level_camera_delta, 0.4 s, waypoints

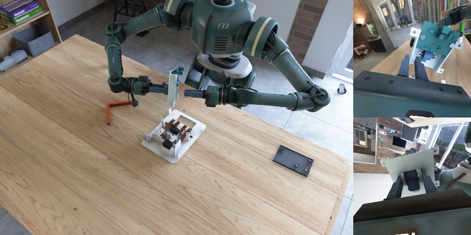R -45 793 862, 99 2 -14, 11 50 86, 46. L 44 756 801, -98 6 17, 18 46 87, 15. Base. Camera 1027, 0 75 66, 100 0 0

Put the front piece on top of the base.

R495487489495499522490 L593504462523492455500 B500500500
